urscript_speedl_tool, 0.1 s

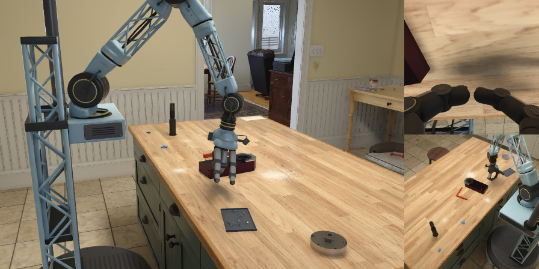R 59 533 1394, -21 98 -3, 18 1 -98, 5, tips 0 -15 158, 30 123 159, 0 13 160, -30 124 157. Camera 1362, 0 26 96, 100 0 0

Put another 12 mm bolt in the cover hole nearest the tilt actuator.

speedl(in_tool([-0.019, 0.160, 0.024, -0.25, 0.15, -1.13]), a=5)
rq_move(247)
set_thumb([0.000, 0.000, 0.000])
set_index([0.000, 0.000, 0.000])
set_middle([0.000, 0.000, 0.000])
set_ring([0.000, 0.000, 0.000])
